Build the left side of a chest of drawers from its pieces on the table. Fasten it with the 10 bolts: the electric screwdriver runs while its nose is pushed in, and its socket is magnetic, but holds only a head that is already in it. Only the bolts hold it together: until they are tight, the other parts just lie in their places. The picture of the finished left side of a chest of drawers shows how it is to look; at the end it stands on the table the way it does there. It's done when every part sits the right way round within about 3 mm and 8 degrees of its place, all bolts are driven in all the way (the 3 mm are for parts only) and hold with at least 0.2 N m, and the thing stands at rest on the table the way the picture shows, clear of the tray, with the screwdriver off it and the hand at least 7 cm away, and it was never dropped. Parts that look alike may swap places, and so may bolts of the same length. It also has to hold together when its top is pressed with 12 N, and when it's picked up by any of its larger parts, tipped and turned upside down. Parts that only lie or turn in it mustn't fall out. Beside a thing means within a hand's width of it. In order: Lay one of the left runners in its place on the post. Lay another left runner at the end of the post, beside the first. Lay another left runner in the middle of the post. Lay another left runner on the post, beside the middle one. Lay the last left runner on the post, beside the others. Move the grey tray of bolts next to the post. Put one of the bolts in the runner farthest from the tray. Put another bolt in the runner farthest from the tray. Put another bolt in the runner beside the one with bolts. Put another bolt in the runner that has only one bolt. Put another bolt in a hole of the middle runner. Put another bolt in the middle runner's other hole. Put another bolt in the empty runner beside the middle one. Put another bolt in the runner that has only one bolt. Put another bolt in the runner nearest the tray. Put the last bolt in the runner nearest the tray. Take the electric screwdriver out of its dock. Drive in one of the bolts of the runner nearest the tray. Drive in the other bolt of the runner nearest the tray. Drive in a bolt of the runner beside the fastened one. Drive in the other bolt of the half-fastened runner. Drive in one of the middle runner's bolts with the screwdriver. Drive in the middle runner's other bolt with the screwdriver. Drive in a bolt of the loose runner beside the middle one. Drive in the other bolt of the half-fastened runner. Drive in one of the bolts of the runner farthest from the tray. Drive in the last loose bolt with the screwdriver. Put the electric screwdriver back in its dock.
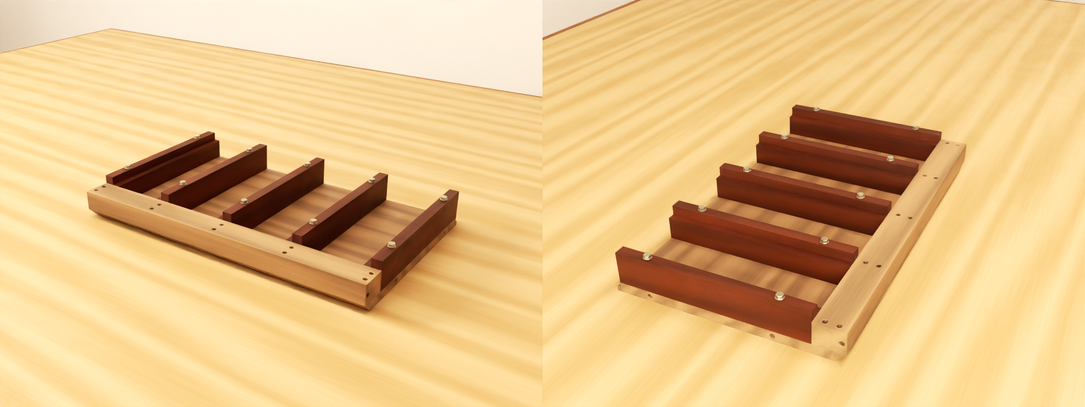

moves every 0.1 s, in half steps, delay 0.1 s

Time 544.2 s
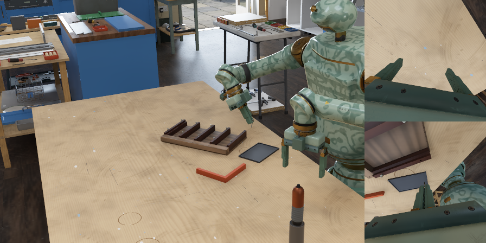C523 R557690698548582470558496582002e563664778 L582683573502600499577498436110e649635545

R463518534480498480500
R477530523
R492532511
R499528504
R499518501
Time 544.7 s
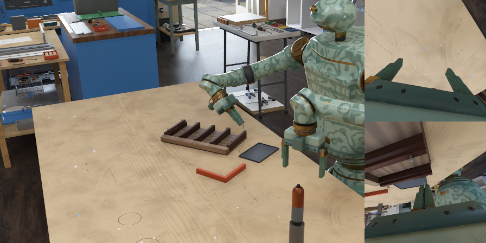C523 R550696705558571461557499582002e566667780 L582683573502600499577498436110e649635545

R500508500
hold
hold
hold
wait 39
R501502501
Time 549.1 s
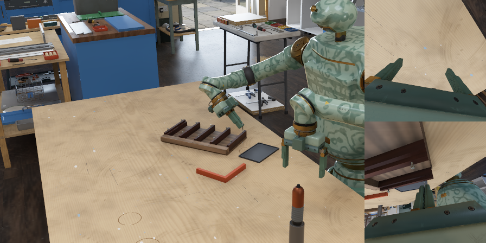C523 R550698705558572461557499582002e566668780 L582683573502600499577498436110e649635545

R500504500
R500504500
R500502500
R500502500
R500504500
